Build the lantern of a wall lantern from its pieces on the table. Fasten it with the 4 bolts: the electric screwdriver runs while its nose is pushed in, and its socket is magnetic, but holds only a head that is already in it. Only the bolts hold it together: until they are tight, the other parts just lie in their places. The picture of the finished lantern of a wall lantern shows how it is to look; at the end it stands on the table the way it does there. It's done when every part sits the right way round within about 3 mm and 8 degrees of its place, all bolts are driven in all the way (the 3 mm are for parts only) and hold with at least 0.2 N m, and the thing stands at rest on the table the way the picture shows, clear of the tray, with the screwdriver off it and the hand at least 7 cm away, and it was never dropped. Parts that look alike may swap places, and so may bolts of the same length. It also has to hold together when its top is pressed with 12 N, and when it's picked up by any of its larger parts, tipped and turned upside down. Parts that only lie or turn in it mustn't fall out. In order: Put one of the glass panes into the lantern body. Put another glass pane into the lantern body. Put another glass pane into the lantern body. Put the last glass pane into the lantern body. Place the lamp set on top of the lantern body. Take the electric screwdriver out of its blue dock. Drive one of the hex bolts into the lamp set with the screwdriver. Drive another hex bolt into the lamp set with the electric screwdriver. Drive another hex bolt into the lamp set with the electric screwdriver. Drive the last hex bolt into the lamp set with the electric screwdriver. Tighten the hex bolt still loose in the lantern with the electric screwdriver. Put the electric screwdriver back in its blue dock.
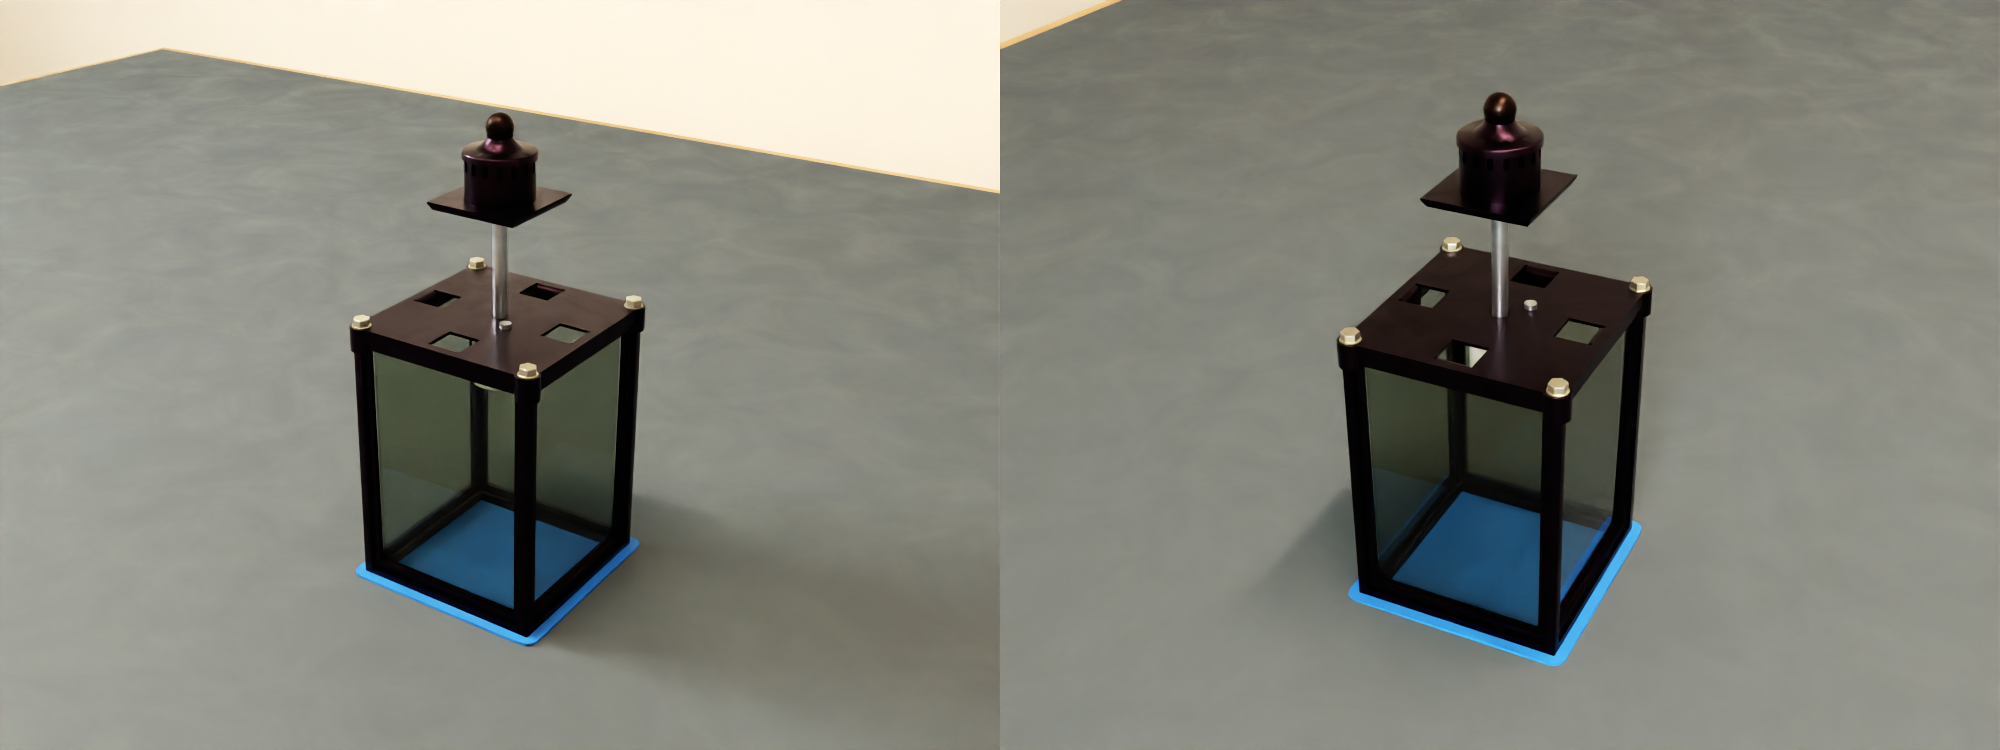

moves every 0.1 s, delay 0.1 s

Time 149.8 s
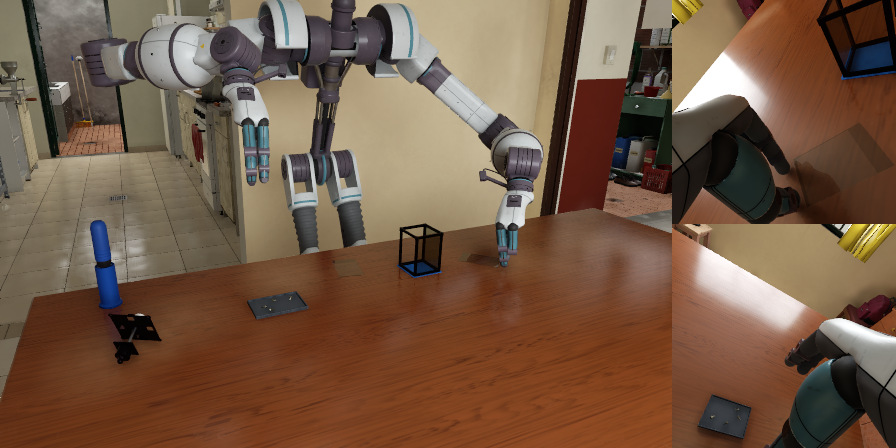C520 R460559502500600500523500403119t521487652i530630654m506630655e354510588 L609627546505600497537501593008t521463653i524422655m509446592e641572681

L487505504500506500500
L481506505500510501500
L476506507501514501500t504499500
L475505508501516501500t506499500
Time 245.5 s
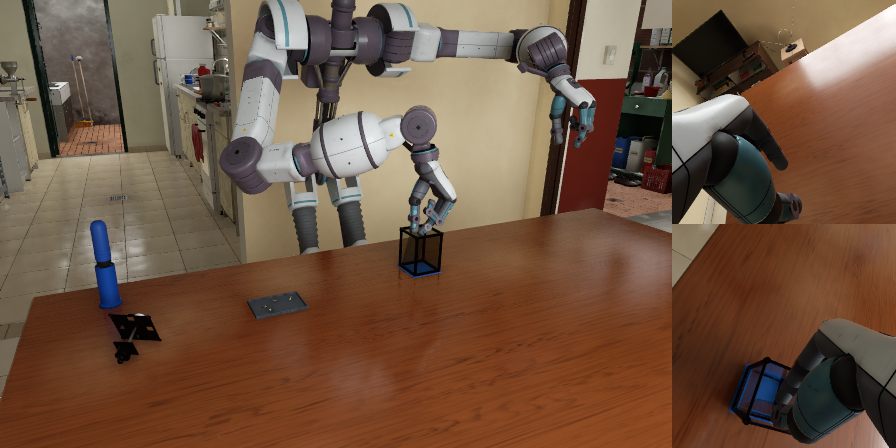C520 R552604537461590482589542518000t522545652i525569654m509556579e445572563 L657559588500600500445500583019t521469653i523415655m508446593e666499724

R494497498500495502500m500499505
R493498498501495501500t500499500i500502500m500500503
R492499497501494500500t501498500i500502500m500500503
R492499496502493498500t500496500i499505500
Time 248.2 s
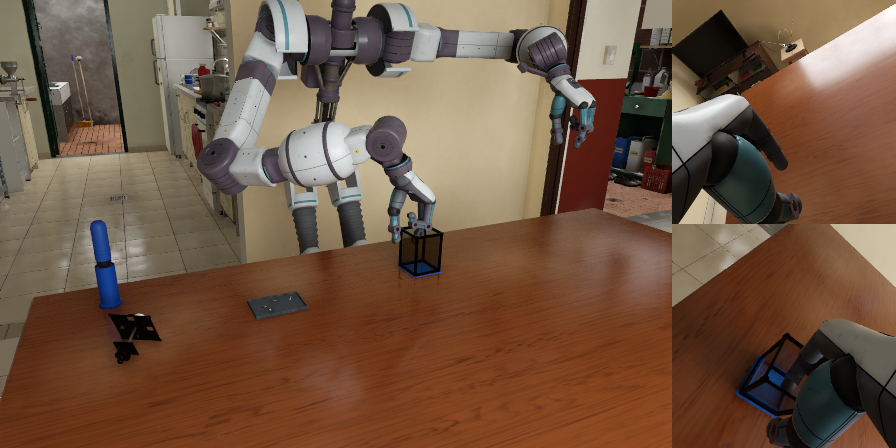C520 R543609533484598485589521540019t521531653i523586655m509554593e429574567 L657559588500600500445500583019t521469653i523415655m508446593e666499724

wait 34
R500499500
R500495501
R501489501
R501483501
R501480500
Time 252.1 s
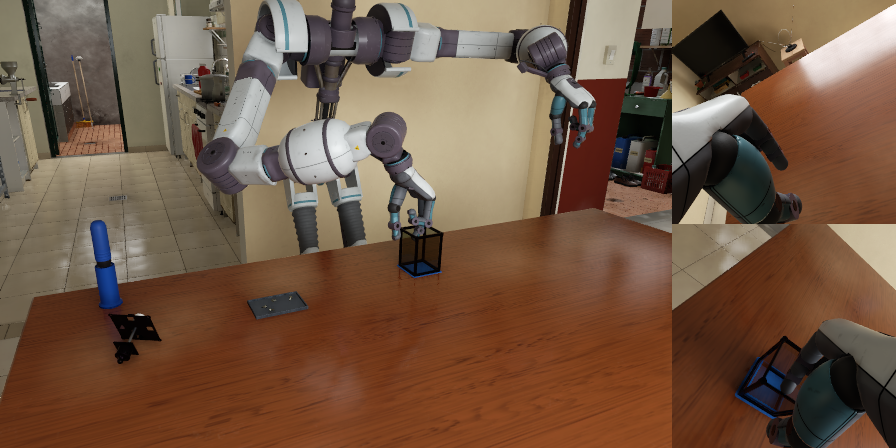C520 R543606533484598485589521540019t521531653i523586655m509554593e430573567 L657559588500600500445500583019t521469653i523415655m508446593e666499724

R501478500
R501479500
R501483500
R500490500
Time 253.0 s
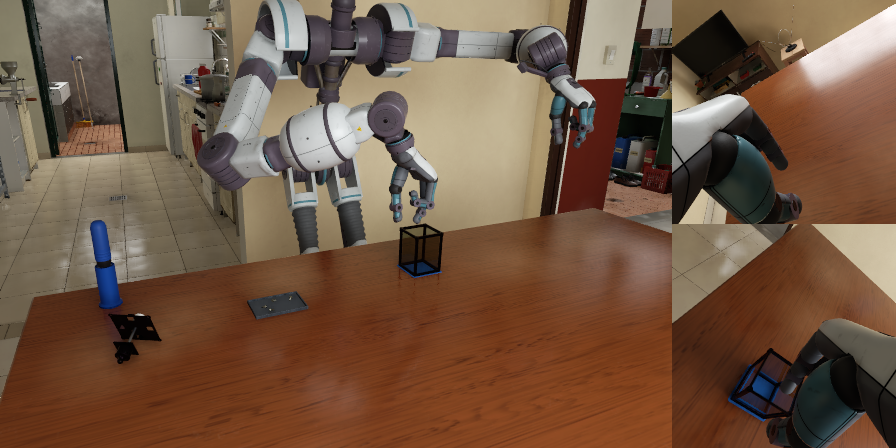C520 R544595533484598485589521540019t521531653i523586655m509554593e431570563 L657559588500600500445500583019t521469653i523415655m508446593e666499724

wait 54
R500497500
R499487500
R498475500
R499465500
R500461501
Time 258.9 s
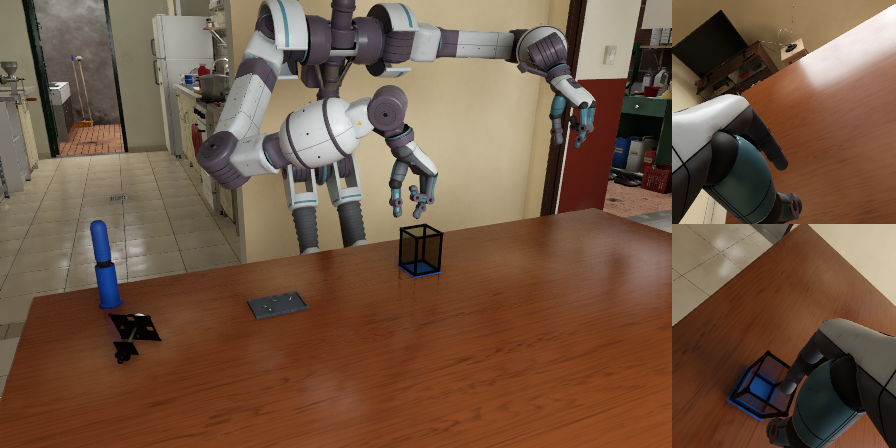C520 R543590533484598485589521540019t521531653i523586655m509554593e431568562 L657559588500600500445500583019t521469653i523415655m508446593e666499724

R501462500
R501467500
R501476499
R501484500
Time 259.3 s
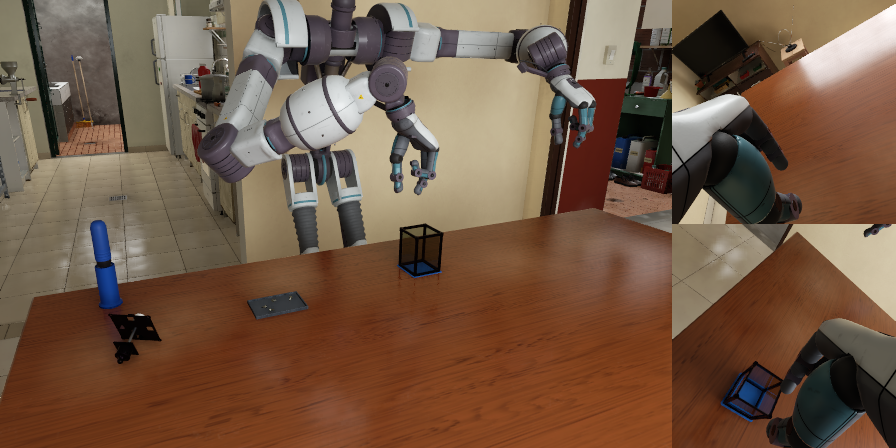C520 R544576533484598485589521540019t521531653i523586655m509554593e434563558 L657559588500600500445500583019t521469653i523415655m508446593e666499724

hold
R500498500
hold
hold
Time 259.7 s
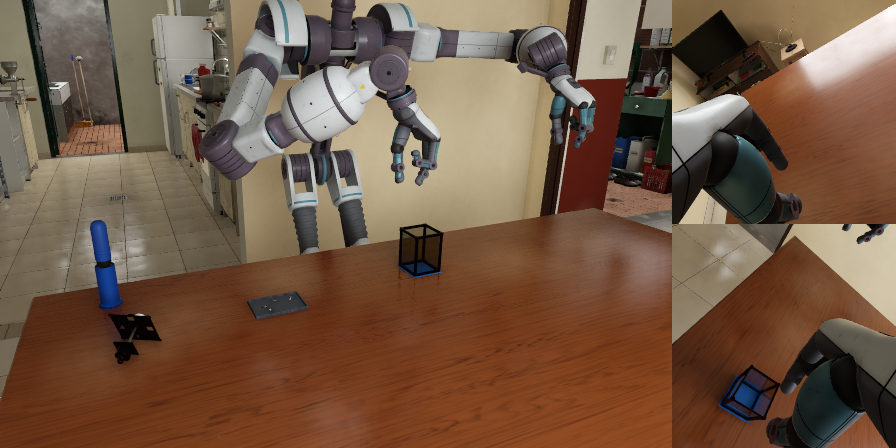C520 R544572534484598485589521540019t521531653i523586655m509554593e435561556 L657559588500600500445500583019t521469653i523415655m508446593e666499724

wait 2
B500497500
B500494500
B500490500
B500486500
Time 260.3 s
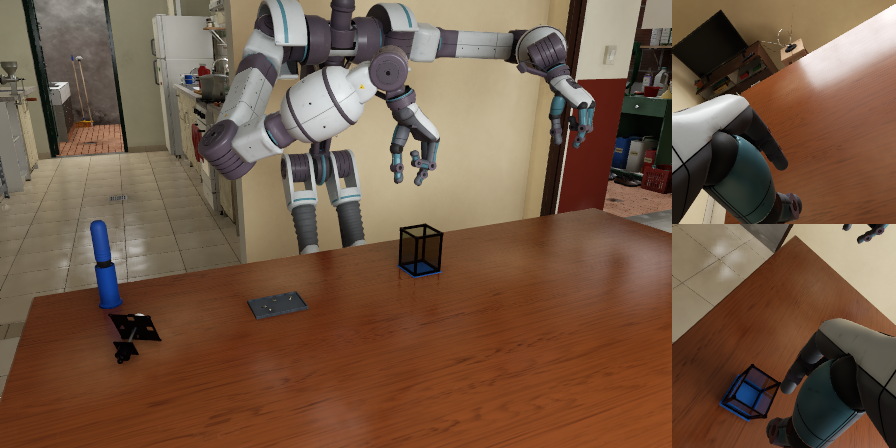C520 R543572533484598485589521540019t521531653i523586655m509554593e434561556 L656559588500600500445500583019t521469653i523415655m508446593e665499723

B500482500
B500478500
B500475500
B500472500
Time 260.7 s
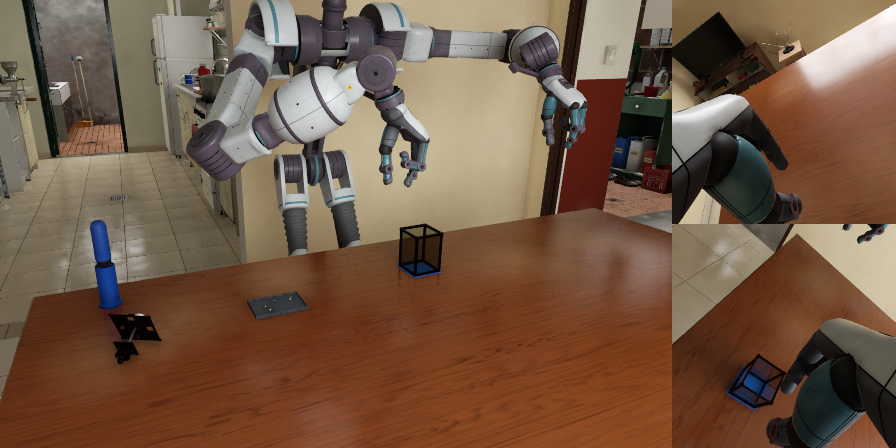C520 R536572530484598485589521540019t521531653i523586655m509554593e428561553 L649559585500600500445500583019t521469653i523415655m508446593e659499721

B501469500
B501467500
B500465500
B500463500
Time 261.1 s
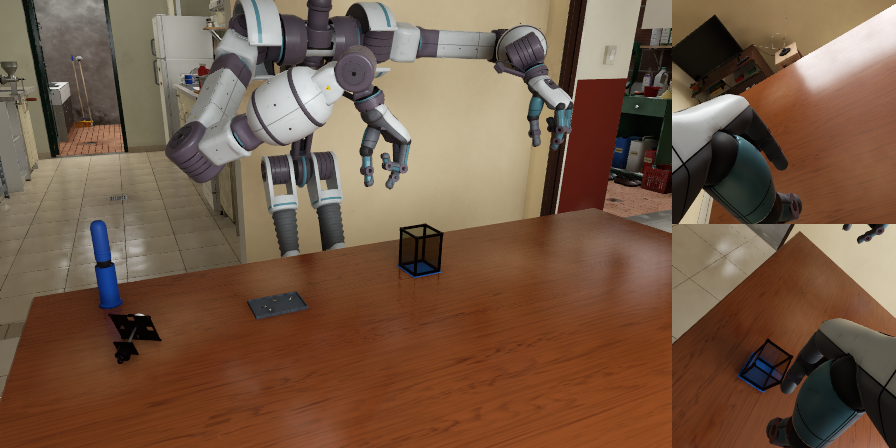C520 R524572525484598485589521540019t521531653i523586655m509554593e417561548 L638559580500600500445500583019t521469653i523415655m508446593e648499716

B500461500
B501459501
B500458501
B500458500
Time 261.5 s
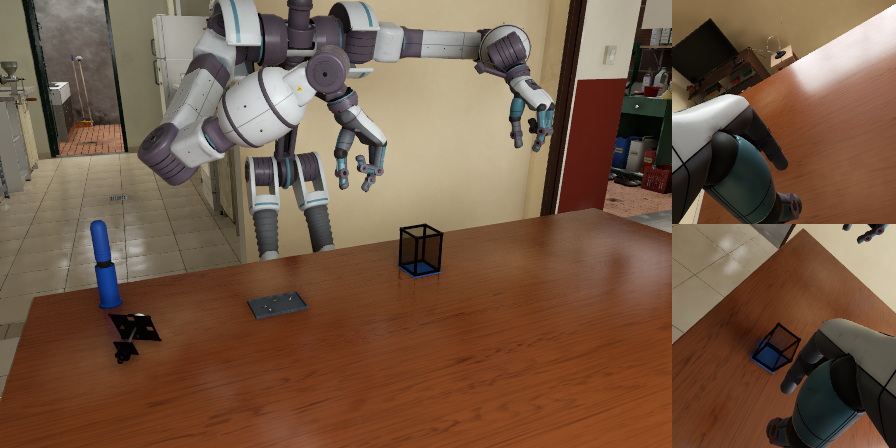C520 R510572519484598485589521541019t521531653i523586655m509554593e403561542 L623559574500600500445500583019t521469653i523415655m508446593e634499710

B500458500
B501458500
B501458500
B500459500
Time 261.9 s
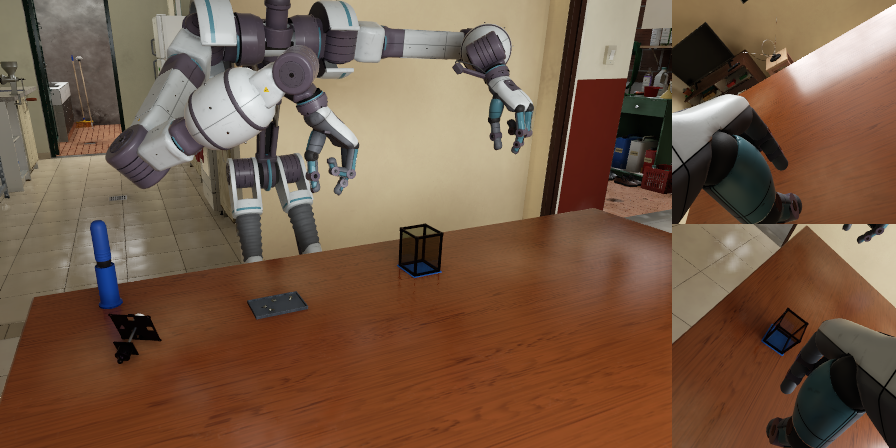C520 R494572512484598485589521541019t521531653i523586655m509554593e387561535 L608559567500600500445500583019t521469653i523415655m508446593e618499703

B500461500
B500463500
B500464500
B500466500
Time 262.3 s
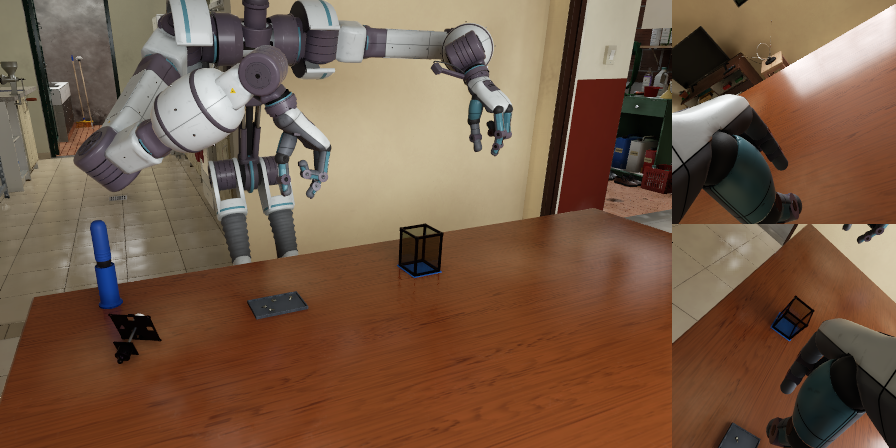C520 R481572506484598485589520541019t521531653i523586655m509554593e373561529 L595559561500600500445500583019t521469653i523415655m508446593e604499697

B500469500
B501472500
B501475500
B500479500
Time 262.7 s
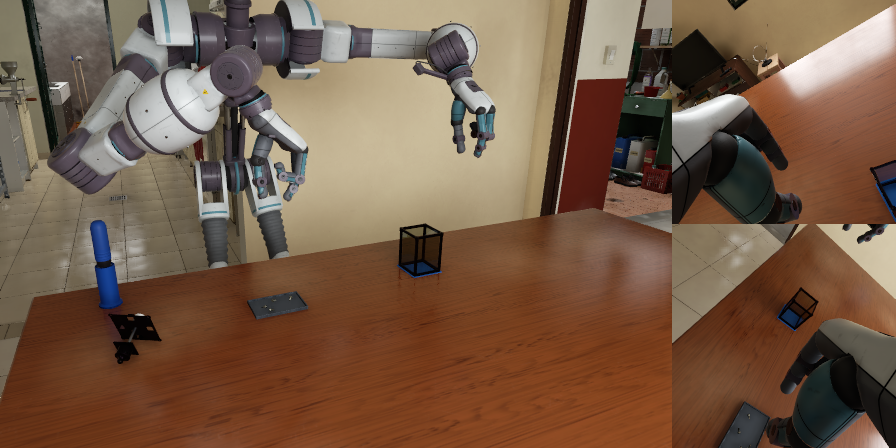C520 R470572501484598485589520541019t521531653i523586655m509554593e361561524 L583559556500600500445500583019t521469653i523415655m508446593e592499692

B500482500
B500486500
B500489501
B500493500
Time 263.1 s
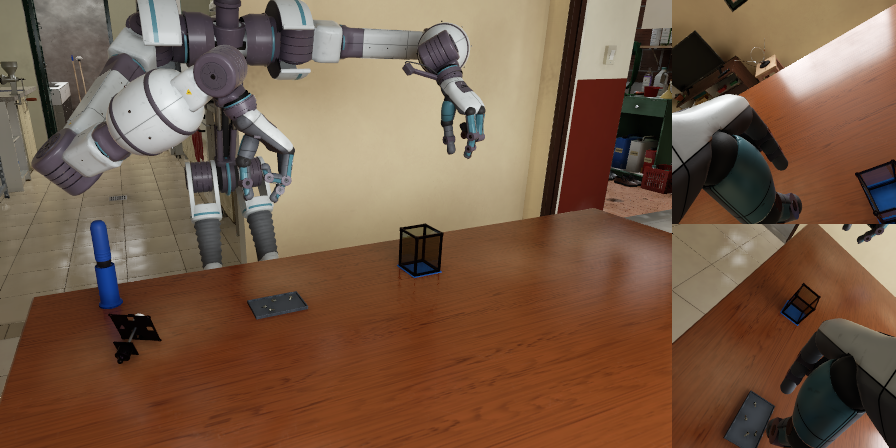C520 R462572498484598485589520541019t521531653i523586655m509554593e354561521 L576559553500600500445500583019t521469653i523415655m508446593e585499689

hold
hold
hold
hold
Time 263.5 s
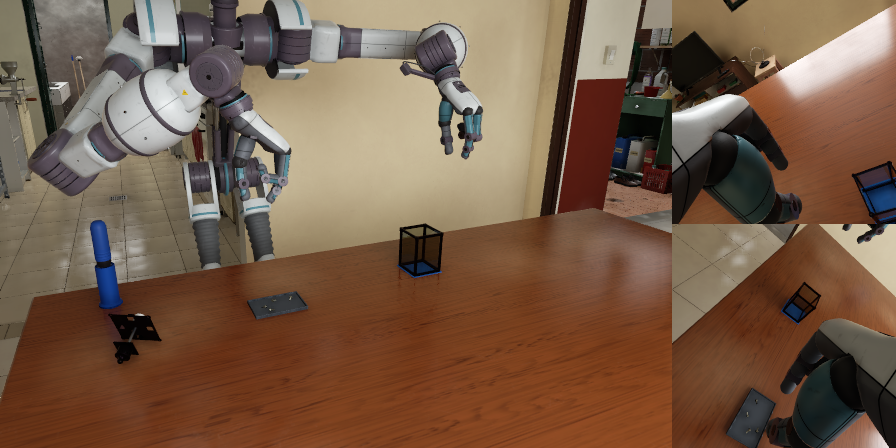C520 R461572498484598485589521541019t521531653i523586655m509554593e352561520 L575559552500600500445500583019t521469653i523415655m508446593e584499688

hold
hold
hold
hold
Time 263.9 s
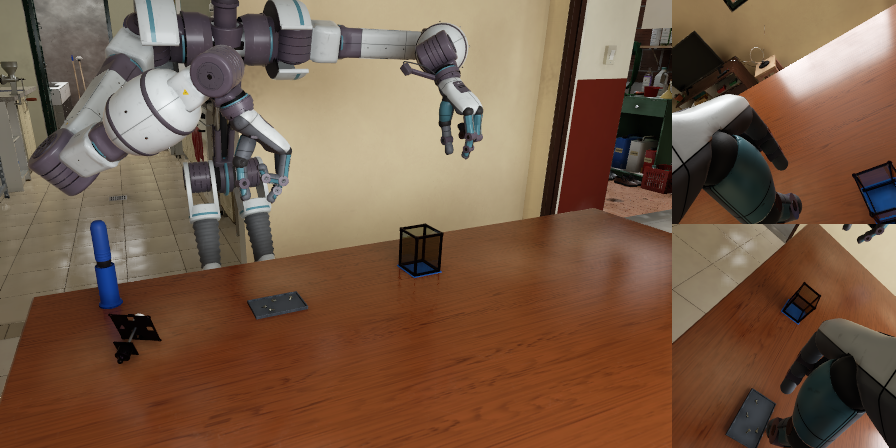C520 R461572498484598485589521541019t521531653i523586655m509554593e353561520 L575559552500600500445500583019t521469653i523415655m508446593e584499688

hold
hold
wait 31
R498502495502499499500t500496500i499503500 L503500504
R493505484506498497500t500493500i499507500 L508500513
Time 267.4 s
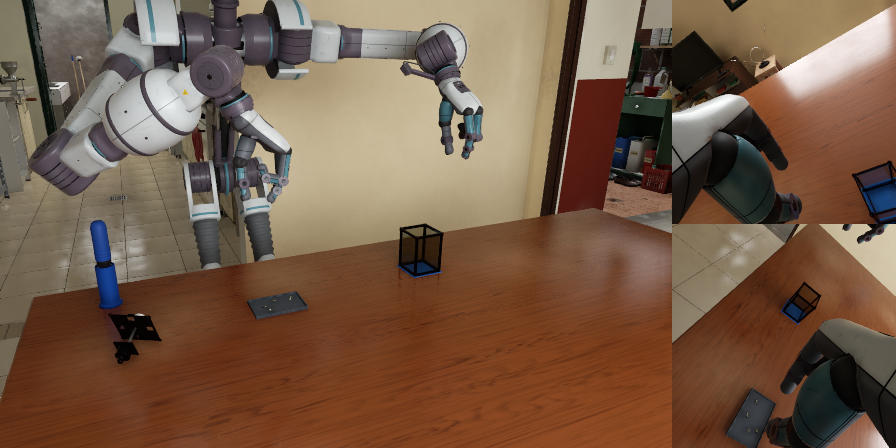C520 R461572498484598485589521541019t521531653i523586655m509554593e352561520 L575559552500600500445500583019t521469653i523415655m508446593e584499688

R487510473510497494500 L515500523
R482514464512496493500 L519500530
R478517459513496493500i500501500 L523500535
R474519456513496493500 L527499539
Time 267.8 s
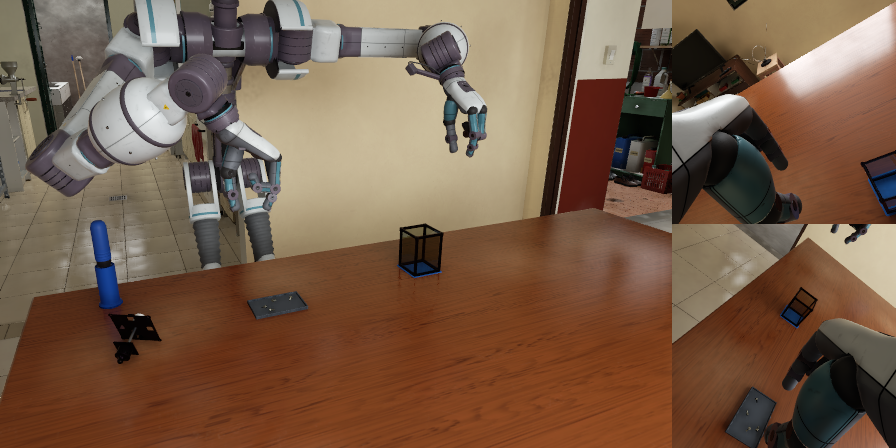C520 R457575489491600496588510546028t521524653i522592655m509554593e350562521 L580559560501600500445500583019t521469653i523415655m508446593e581497697

R471522456512497494500 L529499542
R470525455511498495500 L529499544
R470525456509499496500 L528499544
R471526457508500497500 L528499543e479488538
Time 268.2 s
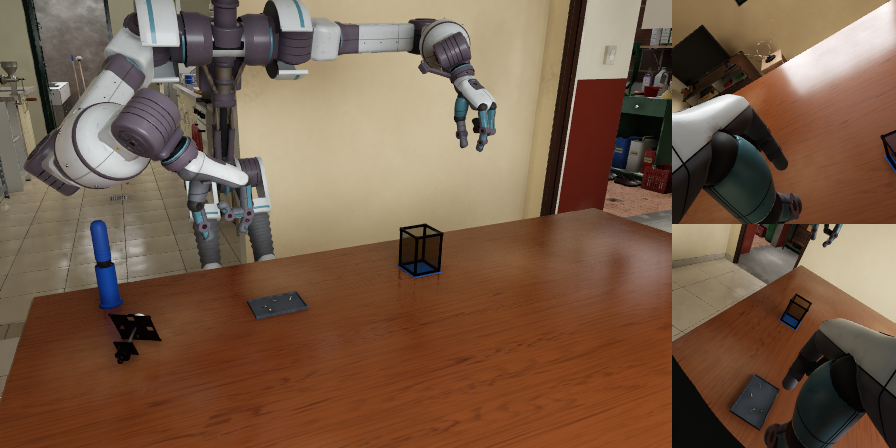C520 R447584472500599514586493550029t521524653i522592655m509554593e350561521 L590559577501600500445500583019t521469653i523415655m508446593e574490713

R471525458507500498500 L528500542
R469526459506501498500 L528501541
R468524460505503499500 L526501537
R467526462504505500500 L521501532
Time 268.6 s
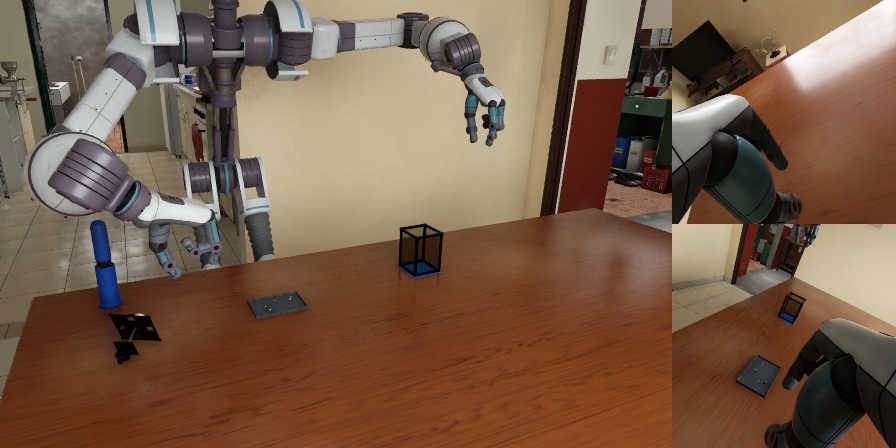C520 R435594455505597525586483549029t521524653i522592655m509554593e354557517 L601559594501600500445500583019t521469653i523415655m508446593e566485727

R468526463502506501500 L516500524
R467527463501508502500 L512500517e492499511
R468526465500511503500 L507501509
R469525469499515505500
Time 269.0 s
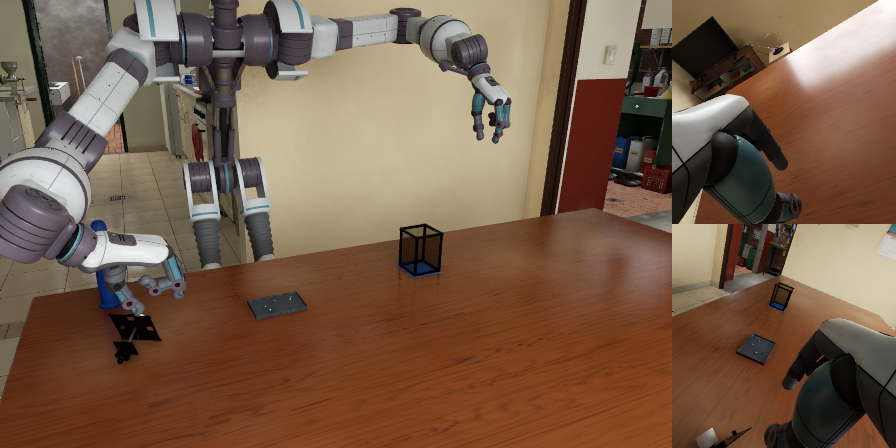C520 R422604440509595531589479540029t521524653i522592655m509554593e361550512 L608559604500600500445500583019t521469653i523415655m508446593e561482734

R472522476497518508500
R475518486495522510500
R482512497495522511500e443531526
R488506508495521510500
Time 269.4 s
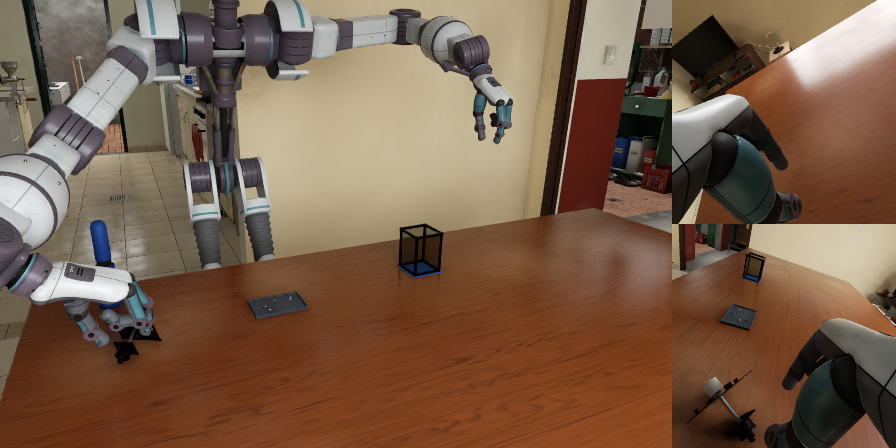C520 R412613431508596529596485522029t521524653i522592655m509554593e357549512 L609559605500600500445500583019t521469653i523415655m508446593e560482735

R496500511496517507500
R500499512497512505500
R502498509498507503500
R501499504499503501500
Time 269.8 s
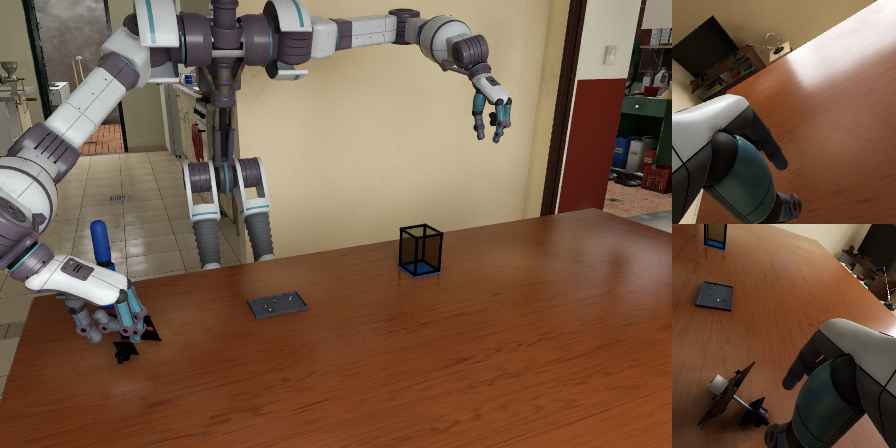C520 R408615433503598522600498496029t521524653i522592655m509554593e339558521 L609559605500600500445500583019t521469653i523415655m508446593e560482735

R500500501 L500500500
hold
hold
hold
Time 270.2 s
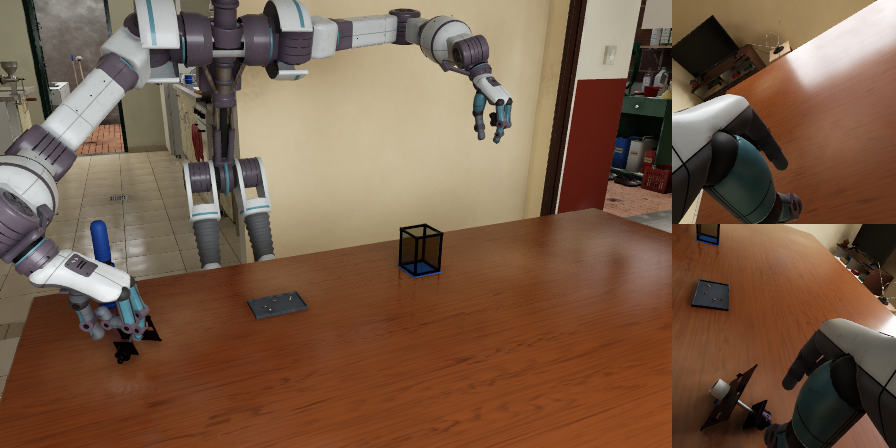C520 R408615434502598521600500492029t521524653i522592655m509554593e336559523 L609559605500600500445500583019t521469653i523415655m508446593e560482735

hold
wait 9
R500501500t501502500i500499500
R499504502t501503500i500498500
R499509503t501506499i501494499m500500497
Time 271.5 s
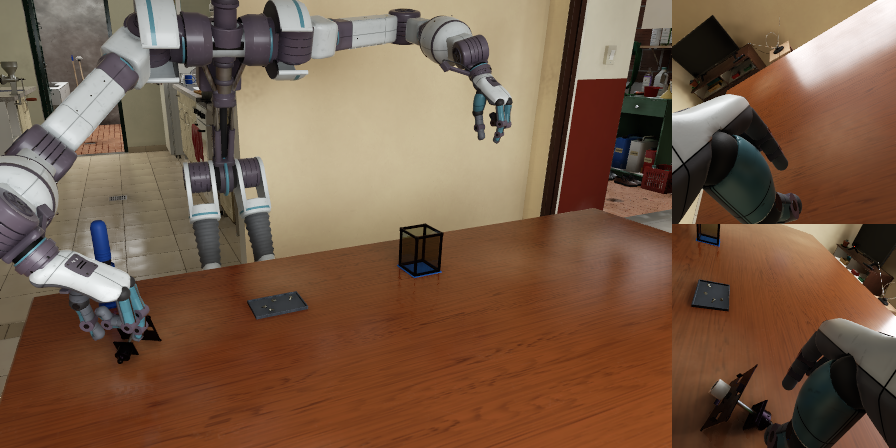C520 R408615435502598521600500492028t521525653i522592655m509554593e336559523 L609559605500600500445500583019t521469653i523415655m508446593e560482735

R498513505t501509499i501491499m500499496
R498516505t500499500i500500501m500500501
R498516505i499503501
R499515503500501500500m500501502
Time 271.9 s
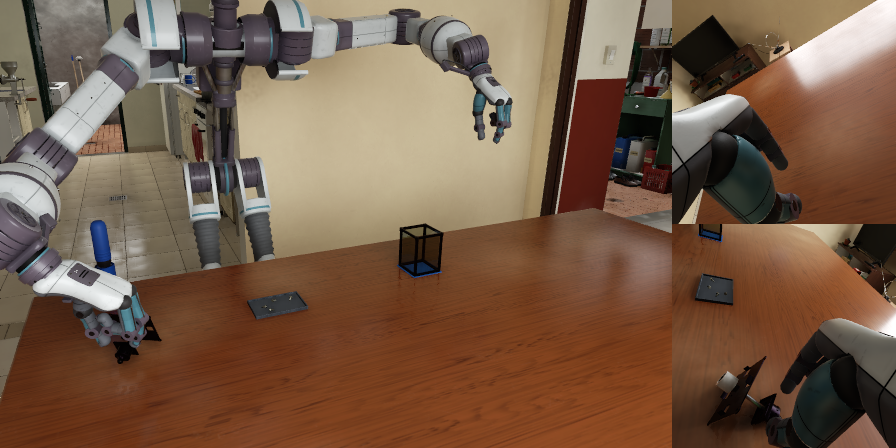C520 R407620436502598521600500492021t522530653i522587655m509554591e336561524 L609559605500600500445500583019t521469653i523415655m508446593e560482735

R500513503m500501501
R500513503
R500510502
R500506501
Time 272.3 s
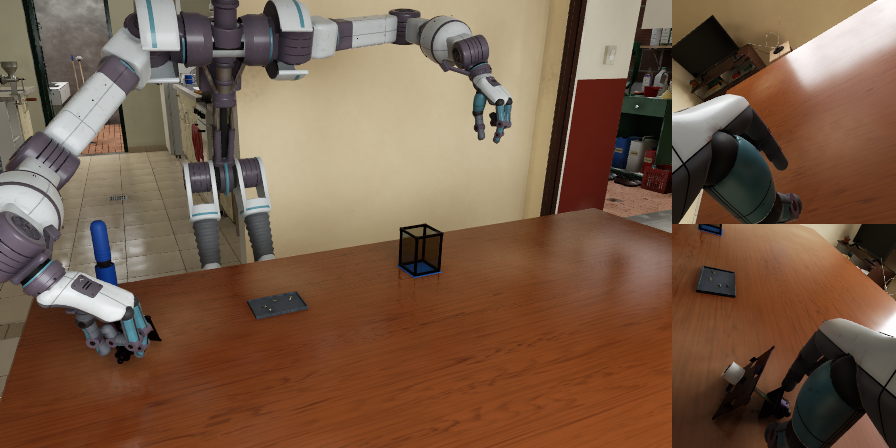C520 R407626438502598521600500491026t521526653i522590655m509555593e336563526 L609559605500600500445500583019t521469653i523415655m508446593e560482735

hold
hold
Rt500503500i501496500
Rt500505500i501494500
Ri501494500
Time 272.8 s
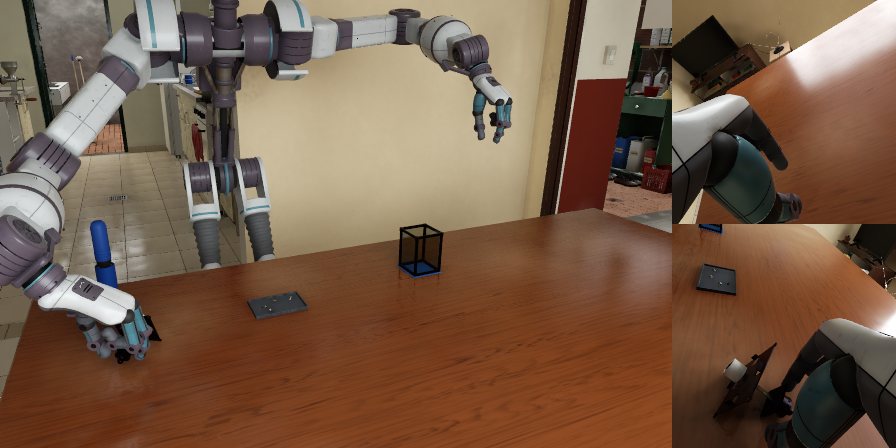C520 R407627438502598521600500491024t522527653i522588655m509555593e336564526 L609559605500600500445500583019t521469653i523415655m508446593e560482735

Rt500504500i501494500
Rt500503500i501494500
Rt500503500i501494500
Rt500503500i500494500
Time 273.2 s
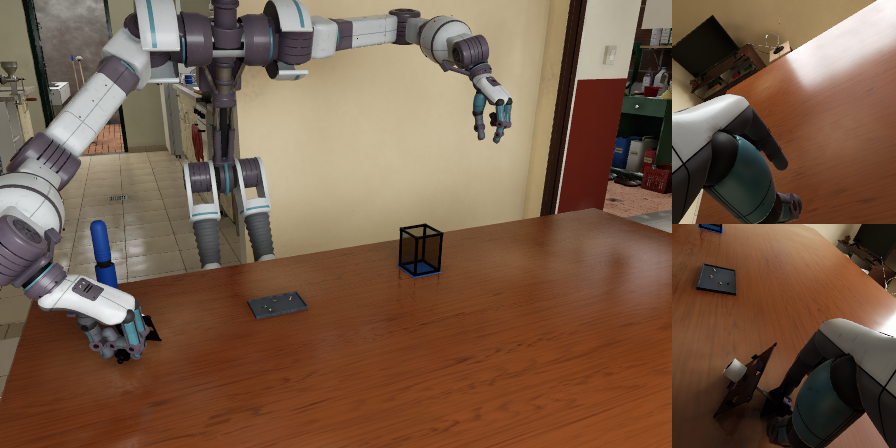C520 R407627438502598521600500491015t522532653i524581655m509555593e336564526 L609559605500600500445500583019t521469653i523415655m508446593e560482735

Rt500504500i500494500
Ri500494500
Rt500501500i501497499
Rt500506499i501493498m500500498
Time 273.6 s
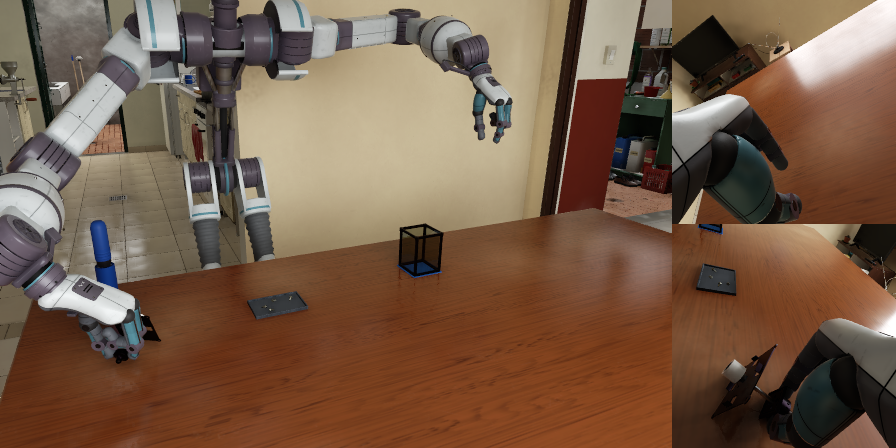C520 R407626438502598521600500491011t522534653i523576656m509555593e336564526 L609559605500600500445500583019t521469653i523415655m508446593e560482735

R500501500t500511497i502489496m500499496
Rt501513497i502487496
Rt501514497i502486496m500500496
R500499500m500500496
